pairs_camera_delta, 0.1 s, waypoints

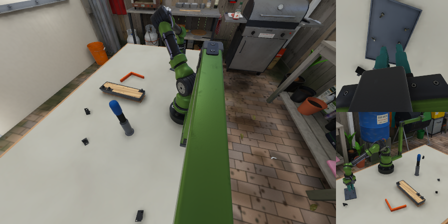R 89 -400 931, 1 62 79, -15 78 -61, 18. Camera 540, 0 -62 -78

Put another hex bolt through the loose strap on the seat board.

position x=+17 y=-24 z=+9 rotation rx=-0.1 ry=-13.6 rz=-17.3
